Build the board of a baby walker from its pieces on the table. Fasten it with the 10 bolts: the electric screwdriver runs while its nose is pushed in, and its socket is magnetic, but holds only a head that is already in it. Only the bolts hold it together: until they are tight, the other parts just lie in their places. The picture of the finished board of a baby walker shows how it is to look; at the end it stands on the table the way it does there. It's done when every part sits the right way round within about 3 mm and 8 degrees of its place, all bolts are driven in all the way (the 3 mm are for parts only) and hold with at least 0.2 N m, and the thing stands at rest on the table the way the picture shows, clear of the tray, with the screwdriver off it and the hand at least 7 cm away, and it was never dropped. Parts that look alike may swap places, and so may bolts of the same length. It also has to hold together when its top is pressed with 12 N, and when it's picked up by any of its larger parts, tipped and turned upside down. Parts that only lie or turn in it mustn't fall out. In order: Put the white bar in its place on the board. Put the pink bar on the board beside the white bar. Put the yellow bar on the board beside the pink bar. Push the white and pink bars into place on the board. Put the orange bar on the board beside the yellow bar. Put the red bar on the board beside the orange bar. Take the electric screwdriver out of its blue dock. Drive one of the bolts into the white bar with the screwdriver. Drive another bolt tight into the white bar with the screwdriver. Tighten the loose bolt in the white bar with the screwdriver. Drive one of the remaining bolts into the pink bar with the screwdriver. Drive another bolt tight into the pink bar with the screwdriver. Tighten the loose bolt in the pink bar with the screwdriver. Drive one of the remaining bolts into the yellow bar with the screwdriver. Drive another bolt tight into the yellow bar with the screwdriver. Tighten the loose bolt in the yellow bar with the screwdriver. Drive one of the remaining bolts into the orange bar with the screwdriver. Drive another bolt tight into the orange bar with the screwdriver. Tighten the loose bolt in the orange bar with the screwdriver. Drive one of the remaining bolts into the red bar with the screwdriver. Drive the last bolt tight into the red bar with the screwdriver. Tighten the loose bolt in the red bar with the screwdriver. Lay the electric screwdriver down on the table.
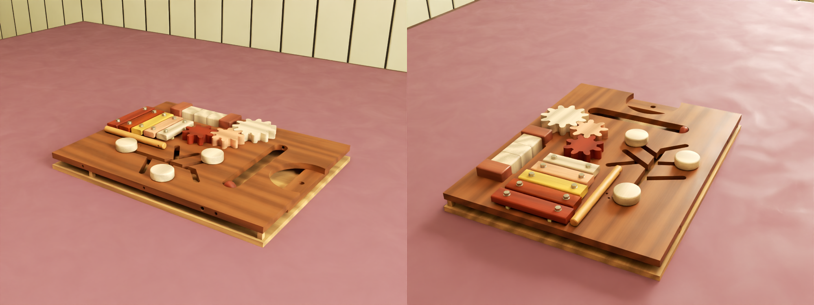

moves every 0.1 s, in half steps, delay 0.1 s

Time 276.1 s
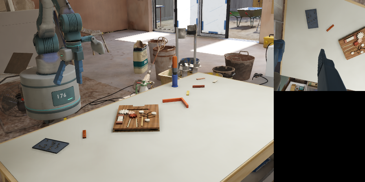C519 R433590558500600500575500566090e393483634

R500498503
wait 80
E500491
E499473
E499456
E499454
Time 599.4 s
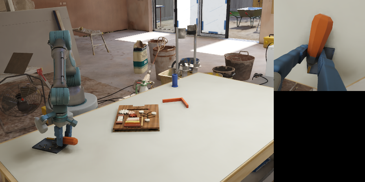C519 R402666562485598512441501419033e399554636

R500494503
hold
hold
hold
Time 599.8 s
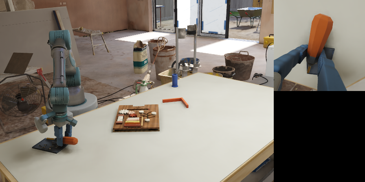C519 R402666561486598511441500419033e399554636

hold
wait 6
R500492503
R500484500499500498500
R502472499497500495500
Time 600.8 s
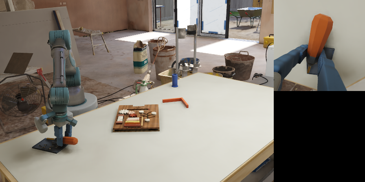C519 R402665561486598511441500419033e399554636

R500462497493500490500
R497458500492500489500
R497456502491500487500
R500460503492500489500
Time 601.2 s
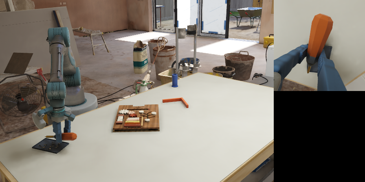C519 R402658561493600506441500419033e396548642

R500474503495500494500
hold
hold
hold
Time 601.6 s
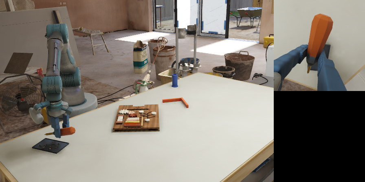C519 R402655561497600502442500419033e395546644

hold
hold
hold
hold
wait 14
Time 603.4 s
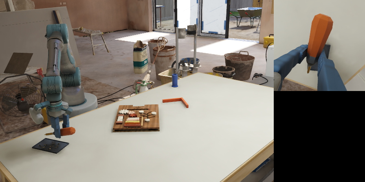C519 R402655561497600502442500419033e395547644

hold
hold
hold
hold
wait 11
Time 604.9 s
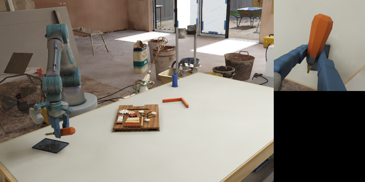C519 R402655561497600502442500419033e395547644

hold
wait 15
R500492503
R505476506501496494500
R514454512500492490500
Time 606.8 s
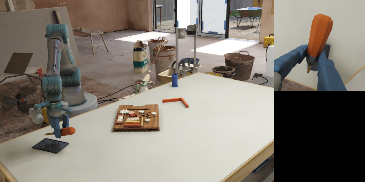C519 R402654561497600503442500419033e395546644

R536440524500486483500
R562436536502480477500
R581444545503476475500
R589454548504476473500
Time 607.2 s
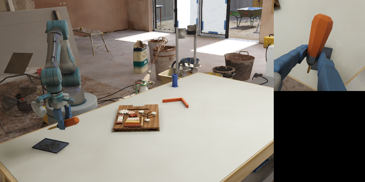C519 R411643566510599503453508412033e395540652

R589466550502476471500
R588470550502474471500
R586472550503474472500
R586474549504474470500
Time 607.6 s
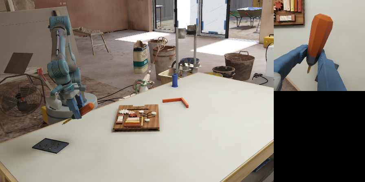C519 R428637575526596507469515406033e397537657

R582476550504474471500
R581476550504476471500
R580476550503476472500
R577476549502474470500
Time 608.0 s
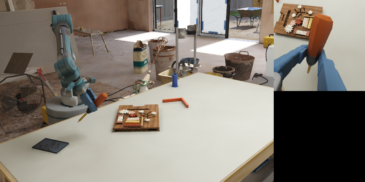C519 R445632585543589516491521403033e399536660

R575474549503474470500
R572476548503474472500
R570478548502474472500
R570480548504476470500
